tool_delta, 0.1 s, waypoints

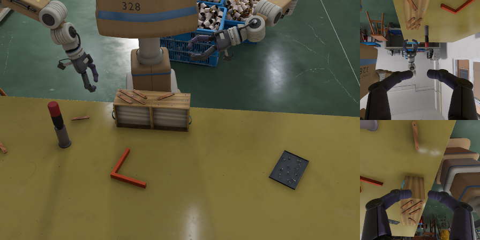R -310 862 1065, 31 95 1, -2 0 100, 30, tips 0 -24 130, 0 23 130. L 35 681 1029, -94 32 -11, 11 0 -99, 26, tips 0 22 130, 0 -21 131. Base. Camera 1781, 1 70 71, 100 -1 0

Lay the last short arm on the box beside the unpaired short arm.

R498500500500500500500t500500499i500500500 L501501498500500500499t500499500i500500500 B497480515
